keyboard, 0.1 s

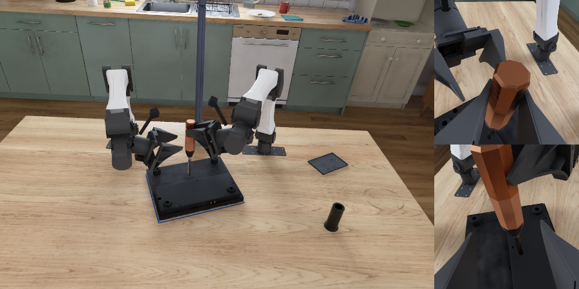R -102 615 858, 87 42 28, 33 -6 -94, 72. L -55 570 871, -88 38 30, 35 8 93, 33. Camera 850, 3 58 81, 100 -5 0

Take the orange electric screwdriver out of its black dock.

L> x10
